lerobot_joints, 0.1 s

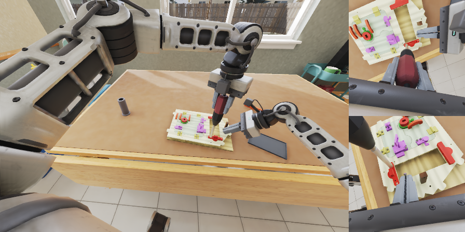R joints 53 30 -50 75 -87 74 -58, 523 -77 58, 1 70 -71, 100 -5 -4, 2. L joints 109 5 -104 70 -68 85 37, 487 -17 201, 1 -1 -100, -42 -91 0, 34. Torso joints 338. Base. Head 20 42. Camera 118 28 458, 70 25 -67, 34 -94 0
{"right_j1.pos": 52.6, "right_j2.pos": 30.1, "right_j3.pos": -50.4, "right_j4.pos": 75.3, "right_j5.pos": -87.5, "right_j6.pos": 74.0, "right_j7.pos": -57.8, "right_grip.pos": 2, "left_j1.pos": 109.3, "left_j2.pos": 5.2, "left_j3.pos": -104.4, "left_j4.pos": 70.5, "left_j5.pos": -68.0, "left_j6.pos": 84.7, "left_j7.pos": 36.9, "left_grip.pos": 31, "t1.pos": 337.7, "forward.pos": 0.0, "left.pos": 0.0, "turn_left.pos": 0.0, "pan.pos": 19.6, "tilt.pos": 42.0}

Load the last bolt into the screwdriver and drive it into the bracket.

{"right_j1.pos": 51.8, "right_j2.pos": 29.1, "right_j3.pos": -50.5, "right_j4.pos": 73.3, "right_j5.pos": -87.1, "right_j6.pos": 73.4, "right_j7.pos": -63.4, "right_grip.pos": 0, "left_j1.pos": 108.9, "left_j2.pos": 5.3, "left_j3.pos": -104.7, "left_j4.pos": 70.7, "left_j5.pos": -68.3, "left_j6.pos": 84.1, "left_j7.pos": 37.0, "left_grip.pos": 0, "t1.pos": 337.3, "forward.pos": 0.0, "left.pos": 0.1, "turn_left.pos": 0.0, "pan.pos": 19.6, "tilt.pos": 41.9}
